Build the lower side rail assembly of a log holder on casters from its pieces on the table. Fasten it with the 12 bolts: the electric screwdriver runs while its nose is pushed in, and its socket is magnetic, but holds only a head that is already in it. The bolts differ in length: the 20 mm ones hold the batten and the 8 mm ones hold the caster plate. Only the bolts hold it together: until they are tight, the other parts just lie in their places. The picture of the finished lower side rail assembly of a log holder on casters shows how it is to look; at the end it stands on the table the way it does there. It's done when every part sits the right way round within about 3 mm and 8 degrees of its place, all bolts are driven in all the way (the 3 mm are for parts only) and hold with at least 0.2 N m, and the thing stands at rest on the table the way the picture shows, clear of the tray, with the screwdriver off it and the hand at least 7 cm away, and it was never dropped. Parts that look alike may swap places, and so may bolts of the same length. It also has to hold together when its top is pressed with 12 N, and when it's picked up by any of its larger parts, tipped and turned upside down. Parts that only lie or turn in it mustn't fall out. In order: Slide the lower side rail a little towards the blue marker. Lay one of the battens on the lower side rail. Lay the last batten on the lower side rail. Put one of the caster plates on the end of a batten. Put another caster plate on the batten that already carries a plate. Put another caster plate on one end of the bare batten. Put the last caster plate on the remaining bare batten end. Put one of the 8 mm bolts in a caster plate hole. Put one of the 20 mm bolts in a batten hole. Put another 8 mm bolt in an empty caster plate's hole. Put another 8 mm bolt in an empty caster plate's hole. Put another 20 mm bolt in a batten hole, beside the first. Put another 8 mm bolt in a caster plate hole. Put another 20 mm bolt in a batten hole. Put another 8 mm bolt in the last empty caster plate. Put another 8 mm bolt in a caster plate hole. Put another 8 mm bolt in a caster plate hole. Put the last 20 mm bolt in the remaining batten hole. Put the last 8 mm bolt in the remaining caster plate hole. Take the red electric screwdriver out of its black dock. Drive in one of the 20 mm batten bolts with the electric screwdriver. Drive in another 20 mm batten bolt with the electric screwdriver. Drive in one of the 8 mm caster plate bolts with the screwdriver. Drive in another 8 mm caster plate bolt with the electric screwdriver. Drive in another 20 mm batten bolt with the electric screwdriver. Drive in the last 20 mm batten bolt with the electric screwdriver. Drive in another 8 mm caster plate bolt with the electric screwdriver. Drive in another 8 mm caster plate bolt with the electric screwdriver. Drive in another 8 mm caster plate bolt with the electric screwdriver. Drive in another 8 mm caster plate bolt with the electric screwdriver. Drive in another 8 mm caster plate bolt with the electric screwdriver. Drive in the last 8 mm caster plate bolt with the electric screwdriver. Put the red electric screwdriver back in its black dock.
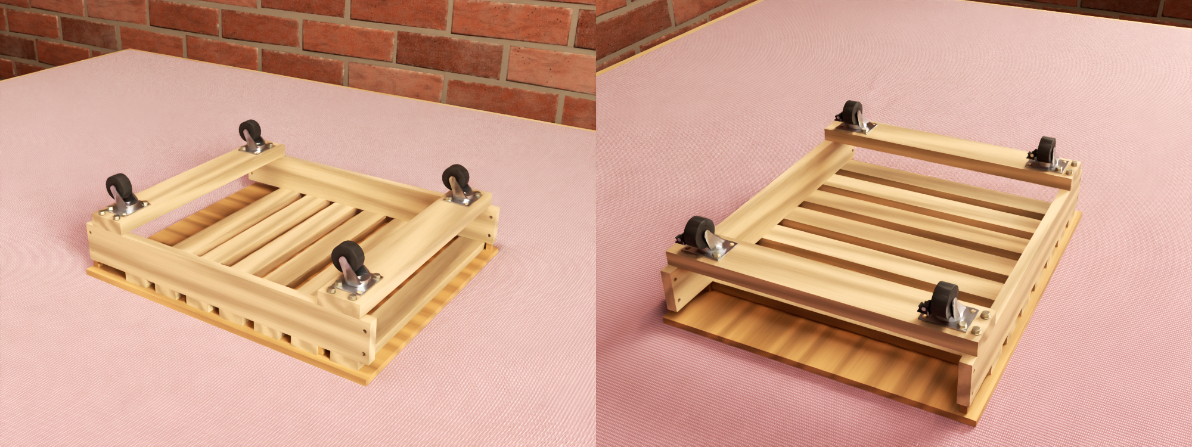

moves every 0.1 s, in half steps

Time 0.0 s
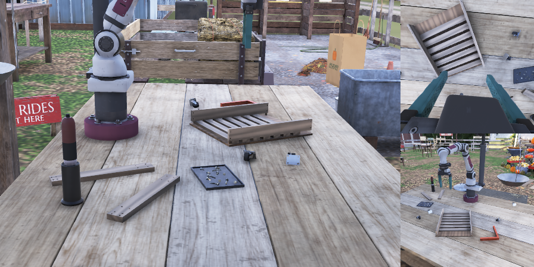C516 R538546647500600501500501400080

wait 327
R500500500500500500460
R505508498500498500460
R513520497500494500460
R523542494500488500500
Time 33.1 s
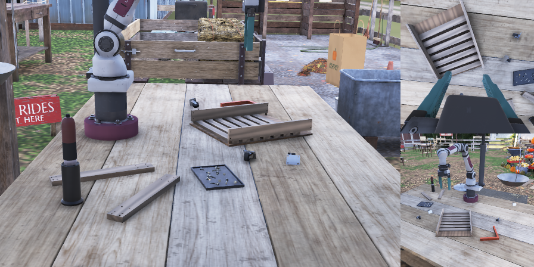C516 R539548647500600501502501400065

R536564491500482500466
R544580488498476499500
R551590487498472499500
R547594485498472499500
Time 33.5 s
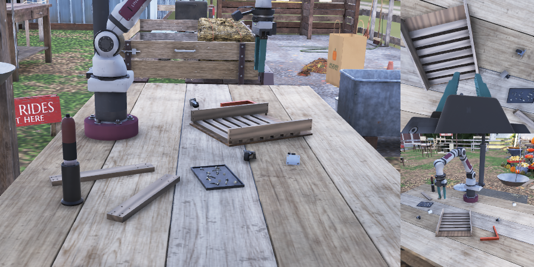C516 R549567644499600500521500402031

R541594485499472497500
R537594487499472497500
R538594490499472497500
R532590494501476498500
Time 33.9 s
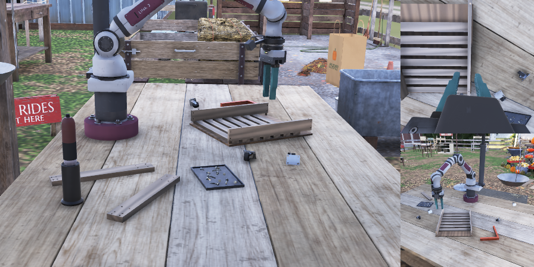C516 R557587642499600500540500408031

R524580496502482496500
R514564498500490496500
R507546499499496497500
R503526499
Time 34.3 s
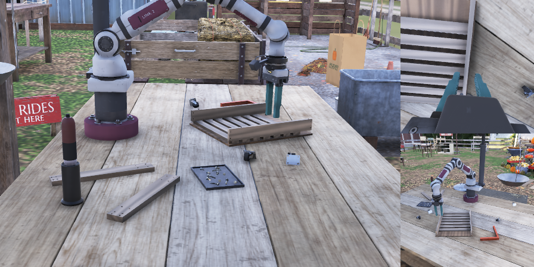C516 R559599642499600500546500411031

hold
R500502500
hold
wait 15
R500504500
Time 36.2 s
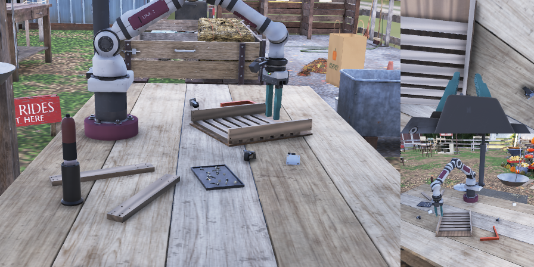C516 R559600642500600500546500411031

R499510502
R500520504
R500526504
R499528502
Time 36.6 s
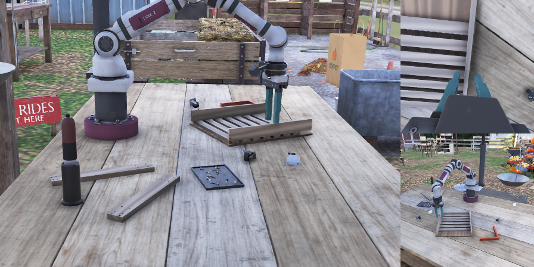C516 R559603642500600500546500411031

R499530502
R500528500
R500524500
R498514499
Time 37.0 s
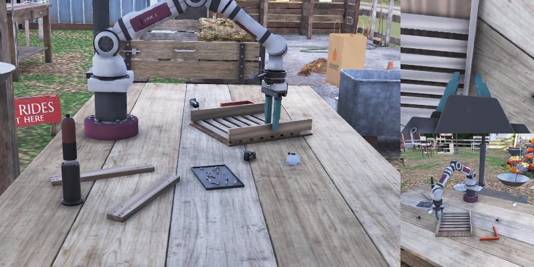C516 R559610642500600500545500411031

hold
hold
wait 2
R500500500500500500470
hold
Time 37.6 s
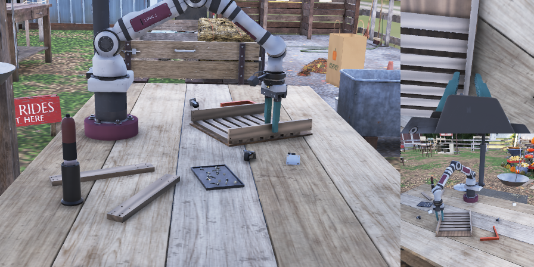C516 R559610642500600500546500411031

hold
hold
hold
hold
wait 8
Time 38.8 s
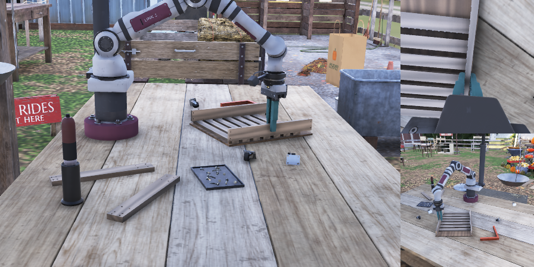C516 R559610642500600500546500411009

R495500502
R487502503500504500500
R479502503500506500500
R469502505500508500500
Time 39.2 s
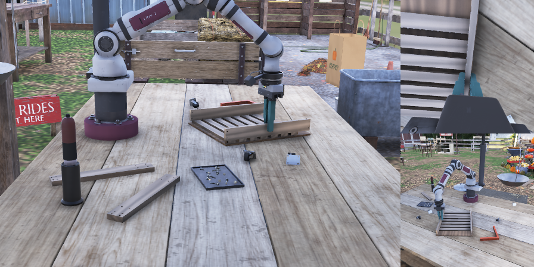C516 R557610642501600500543499410009

R462502506500508500500
R456502507499508502500
R454502508499508502500
R454500508501508503500
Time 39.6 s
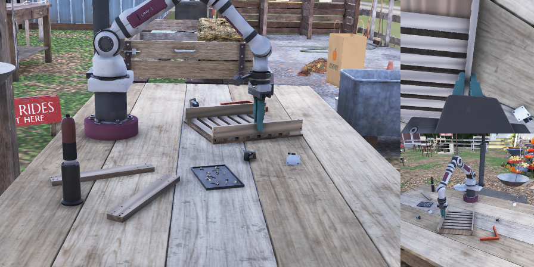C516 R548610644502600500535499406009

R459500507500506504500
R466500506500504504500
R476500504498502504500
R486500502
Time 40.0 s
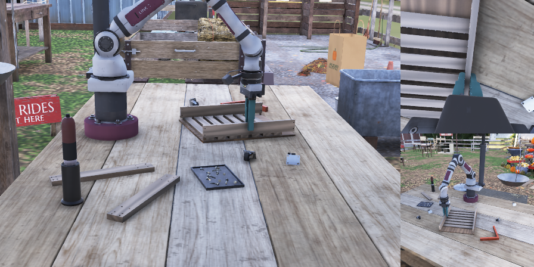C516 R542610644501600500531499405009

R493500501
R496500500499498502500
hold
R498500499500498500500
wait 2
R500500500
R500500500500498500515
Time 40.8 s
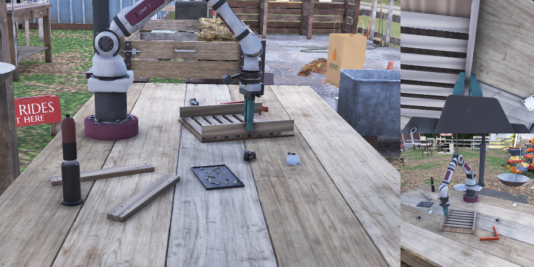C516 R541610644500600500531500405009

hold
hold
hold
hold
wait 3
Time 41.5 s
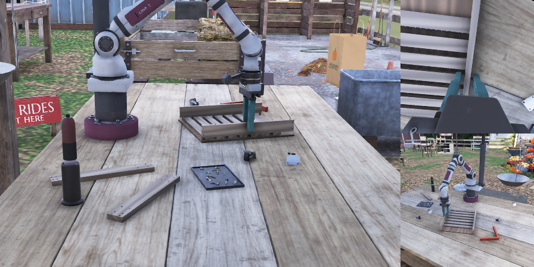C516 R541610644500600500532500405024

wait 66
R500496500
R500484500
R498470499
R496456494499500502500
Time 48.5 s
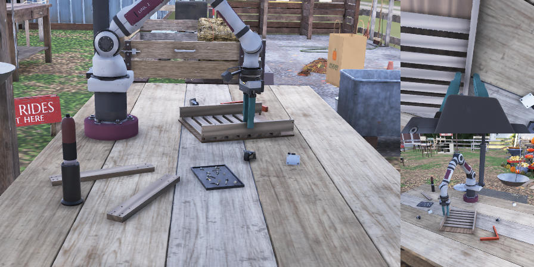C516 R541607644500600500532500405024

R492448480497500505500
R480454459494500508500
R467472441489500513534
R454492426487502518500
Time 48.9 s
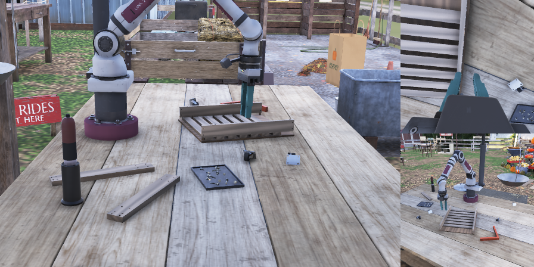C516 R538598638497600497532498405024

R446506415485502522500
R438510409484500523500
R430510407484500523500
R426510410484502523500
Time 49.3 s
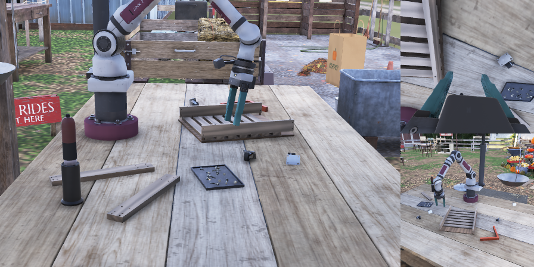C516 R525599618480597486532493405058

R424510414486500524500
R421508416486500524500
R420506418487500527500
R420510423487500527500
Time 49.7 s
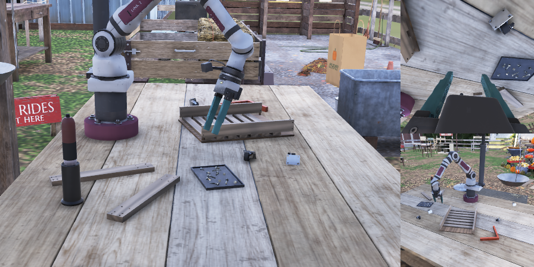C516 R511601602467592479532490406058

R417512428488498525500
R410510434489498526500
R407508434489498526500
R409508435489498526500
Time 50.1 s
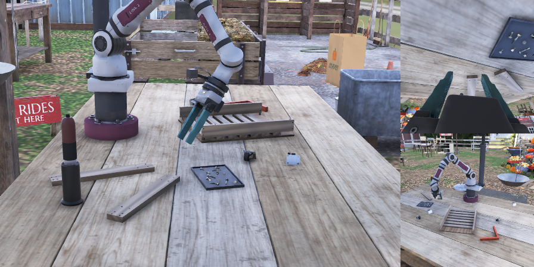C516 R490603585449581471535489407058

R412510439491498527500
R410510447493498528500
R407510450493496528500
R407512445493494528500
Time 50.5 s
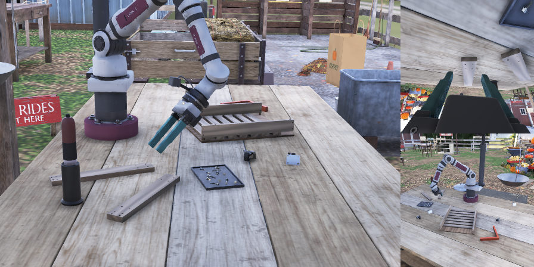C516 R471605572436569467538491408058

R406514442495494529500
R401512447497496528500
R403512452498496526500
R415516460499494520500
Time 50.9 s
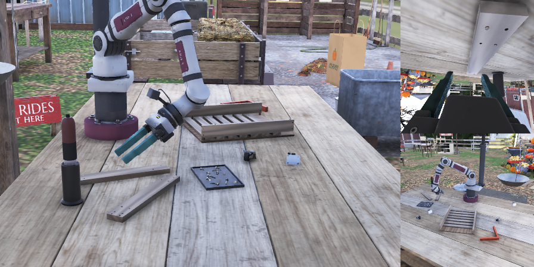C516 R451607561425555464542498409058

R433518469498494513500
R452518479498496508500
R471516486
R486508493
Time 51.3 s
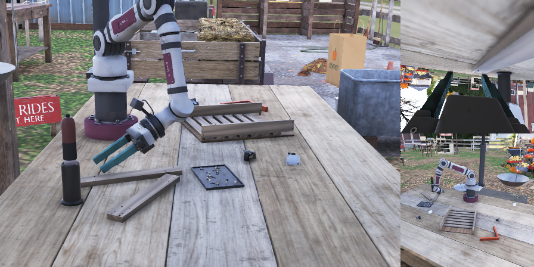C516 R440610556422550462544500410058

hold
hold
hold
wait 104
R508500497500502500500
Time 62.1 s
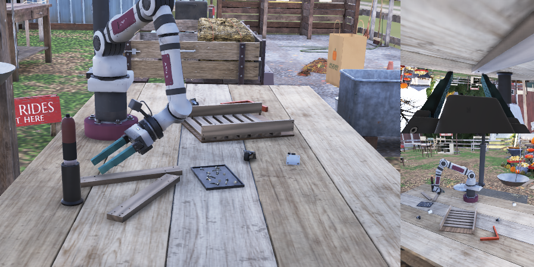C516 R439611555422550461544500410058

R522496495
R544494493497502501500
R564492492496504503500
R574494494499506502500
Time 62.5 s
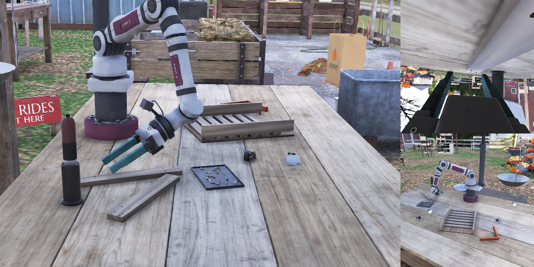C516 R446610554421549462543499410058

R570498499501506498500
R541506498502504496500
R505512494
R488512492
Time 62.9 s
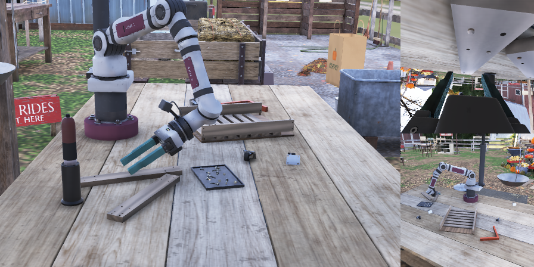C516 R457611553420550466539499408058

hold
hold
R500500500
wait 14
R498502499
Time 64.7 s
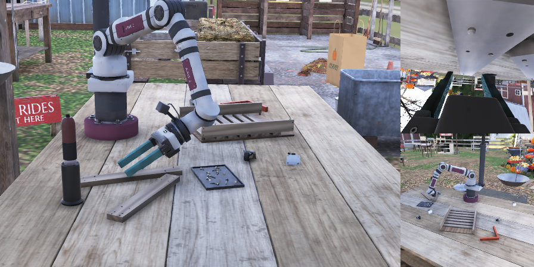C516 R456612553420550466539499408058

R491508496500502500500
R487510491
R483510489500502500500
R480510490
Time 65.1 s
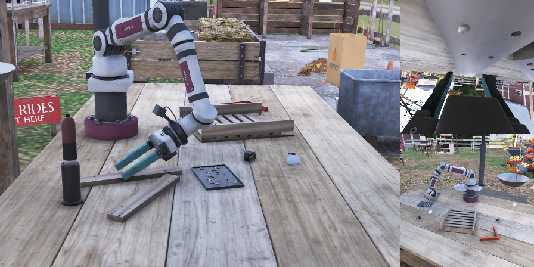C516 R453613551420550467538499408058

R482512491
R487510494
R493504496
hold
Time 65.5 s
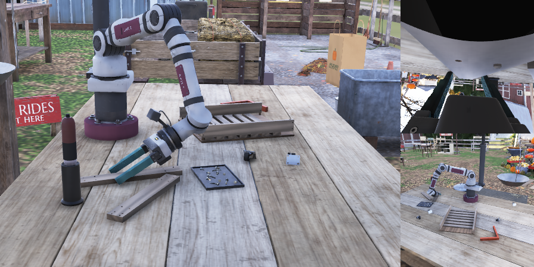C516 R451615550420550467538499407058

hold
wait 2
R500500500502500501471
hold
R500500500500500500500
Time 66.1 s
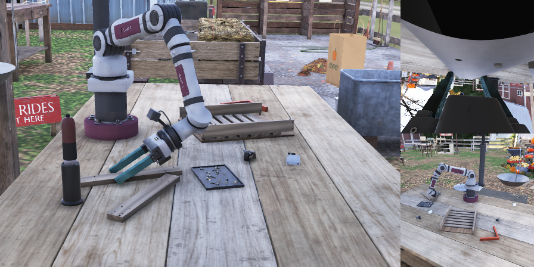C516 R451615550420550467538500407056

hold
hold
hold
hold
R500500500500500500490
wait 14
R501494503
R503484508499502497500
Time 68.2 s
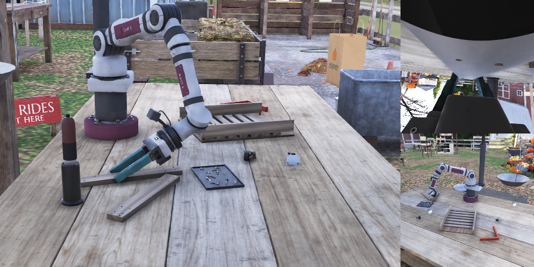C516 R451615550420550467538500408037

R506478528500510496500
R514478558500522491500
R520478586499532488500
R528480603500538487500
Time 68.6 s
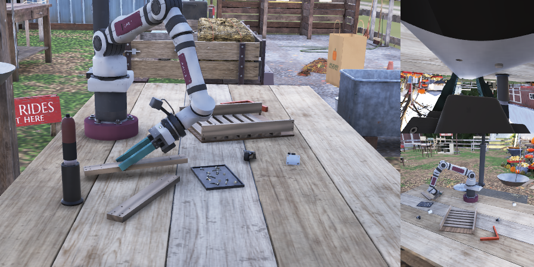C516 R453610561420555477526497403037

R529484608502540487500
R529488608503542490500
R529488608503542490500
R531488609503542490500
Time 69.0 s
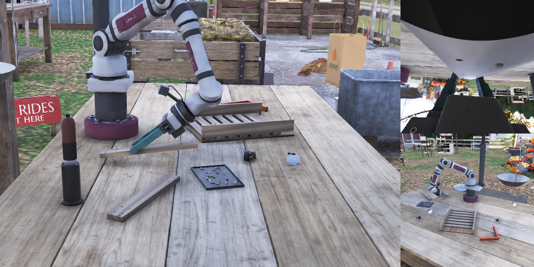C516 R460607584421561499498496400037

R535486611504542493500
R538482608503542495500
R539480606504540495500
R539480606504540495500
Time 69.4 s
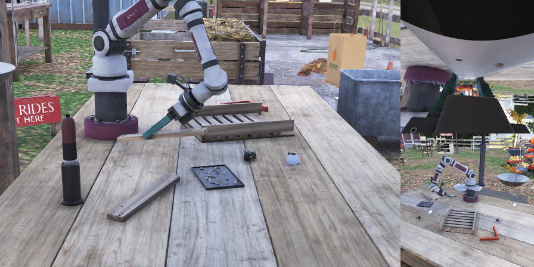C516 R467604607427565521470497405037

R541482607506542496500
R543484608507542499500
R545482607507542499500
R546478605506542501500
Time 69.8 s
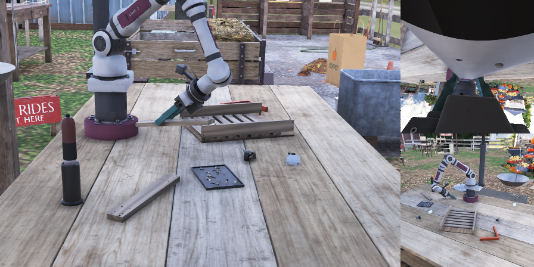C516 R476600630437564543445501417037

R547478603508542502500
R546478605509544504500
R550476603509544504500
R553476600511544505500
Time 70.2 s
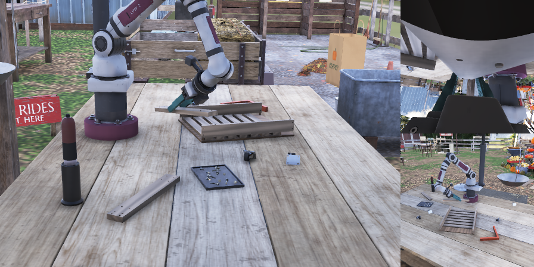C516 R486595652450561562423502437037

R555478596513544506500
R553482595513544509500
R547496581512540508500
R535520555508530506500
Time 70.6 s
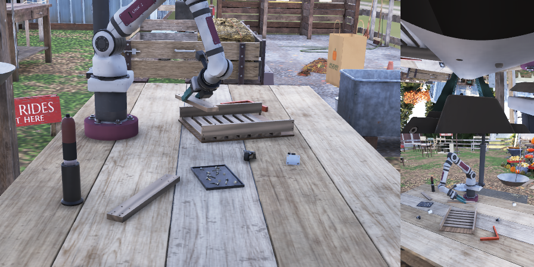C516 R496592671468552579408500462037

R520536532507518504500
R507536512
R501526503
R500512500498502499500
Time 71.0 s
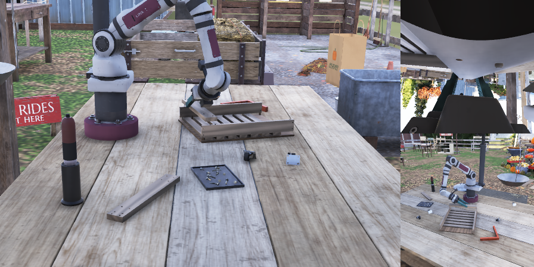C516 R499599676473549583405500469037

hold
hold
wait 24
R500502500
R500506500
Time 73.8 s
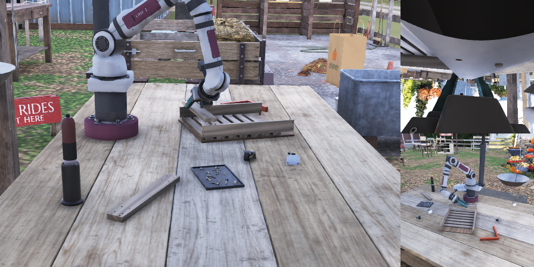C516 R499599676473550583405500469037

R500506500
R500506500
hold
hold
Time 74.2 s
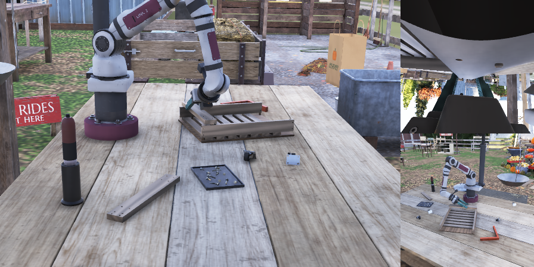C516 R499601676473550583405500469037

hold
hold
hold
hold
hold
R502502501
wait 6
R500502500
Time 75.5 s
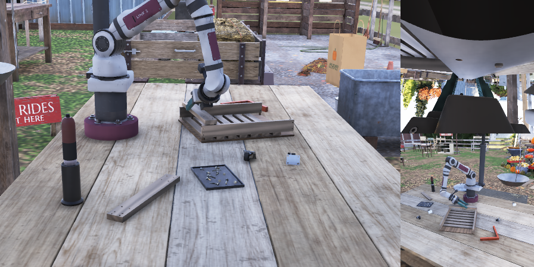C516 R499601676474550583405500469037

R498504499
R498504499
hold
hold
R500500500499500502500
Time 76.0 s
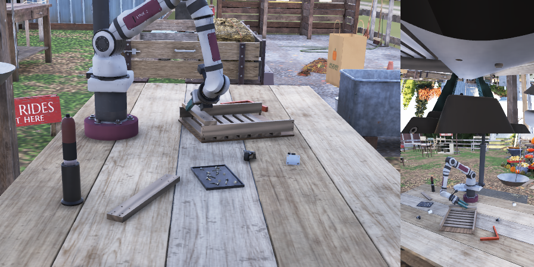C516 R499602676473550583405500469037

hold
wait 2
R500500500500500500514
R500500500500500500513
hold
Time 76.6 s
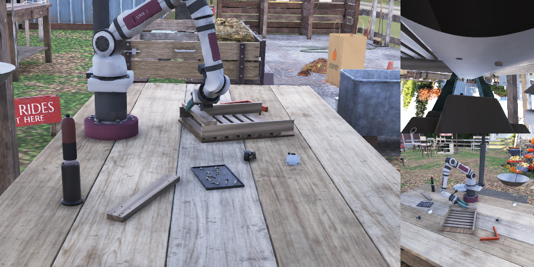C516 R499602676473550582405499469045

hold
hold
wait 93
R502496496
R504484488
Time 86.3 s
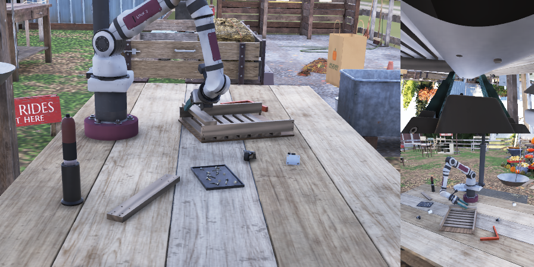C516 R499601675473550582405499469050

R505468485
R506452487
R506448474495502502500
R505456445483504503500
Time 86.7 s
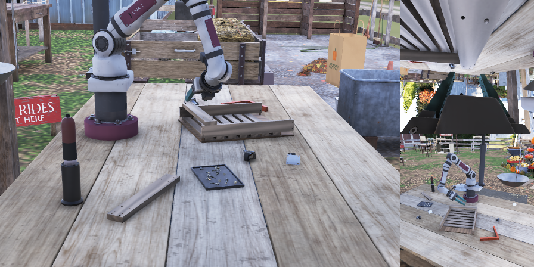C516 R500592671474551582405499470050

R503474417471506504508
R498498399466506506500
R497514392466508506500
R502516387464510505500
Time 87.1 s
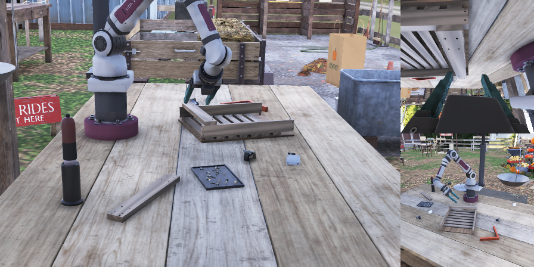C516 R500591648477570568403489478058

R501514385462510504500
R497516385462512504500
R492518385465512503500
R488516383465512503500
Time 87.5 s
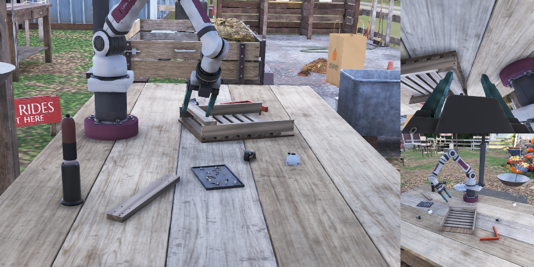C516 R500594624481584551402483491058

R488516383465514503500
R492518385465514503500
R491516386466514501500
R488512385464514500500
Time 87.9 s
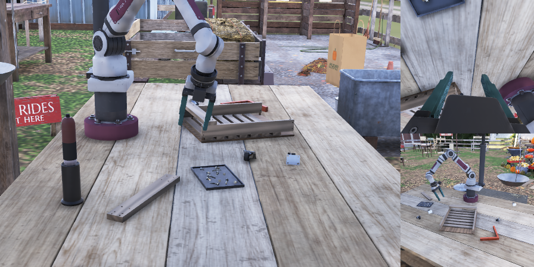C516 R498597600484594532402482506058

R485512386464514500500
R480516387467514499500
R475516387467514499500
R472512386467516499500
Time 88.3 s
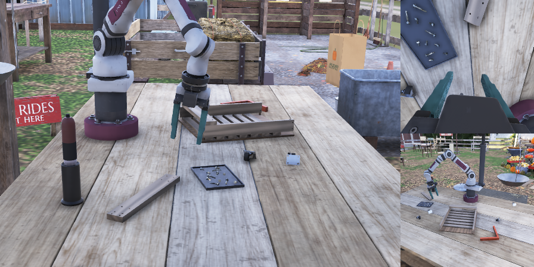C516 R494600576487599511403485520058

R468508388467516499500
R464508393467516499500
R463508395468516498500
R465506394468514498500
